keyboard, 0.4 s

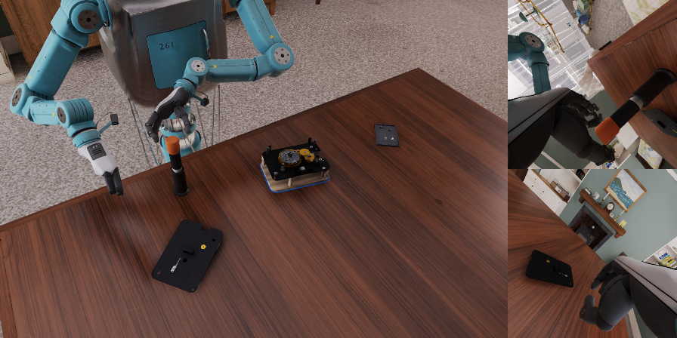R -343 770 666, 14 97 -21, 52 -25 -81, 6, tips 18 31 106, 18 62 108, 6 43 74. L -229 735 855, 22 21 -95, 97 -16 19, 76, tips 15 -1 124, 21 -92 126, 4 -92 125. Base. Camera 1698, 0 72 70, 100 0 0

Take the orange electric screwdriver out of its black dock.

L> a1 f23 x1
